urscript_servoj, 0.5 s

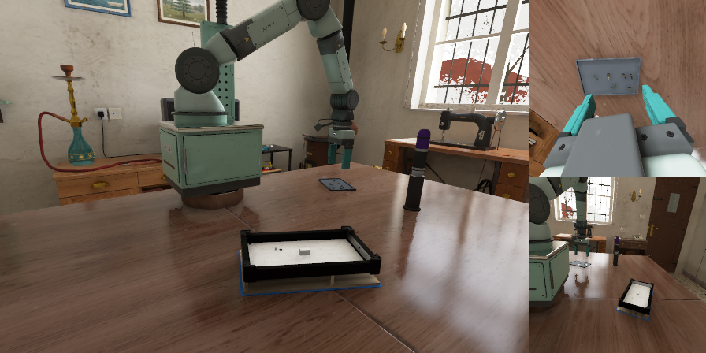R joints -66 51 14 102 -23 30 22, 112 446 91, 0 0 -100, 96 -29 0, 86. Camera 793 -322 307, -81 53 -27, 54 84 2
servoj([-1.1543, 0.8980, 0.2501, 1.7810, -0.4030, 0.5152, 0.3894])
rq_move(23)

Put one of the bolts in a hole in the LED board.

servoj([-1.1836, 0.9289, 0.2694, 1.7273, -0.4269, 0.5465, 0.3480])
